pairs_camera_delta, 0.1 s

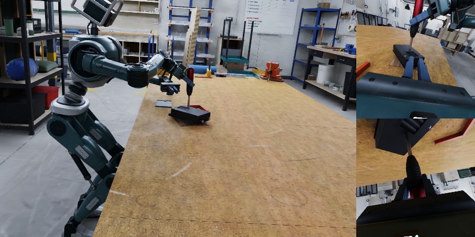R 67 -178 1641, 74 58 34, -19 -30 93, 33. L -19 -153 1822, 29 35 -89, -96 3 -29, 12. Base. Camera 511, 6 -95 -30

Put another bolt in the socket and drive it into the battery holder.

R: position x=+0 y=+4 z=+1 rotation rx=-0.3 ry=-0.1 rz=+0.4 grip=-33 | L: position x=+0 y=+0 z=+0 | base forward=+0 left=+0 turn_left=+0.0
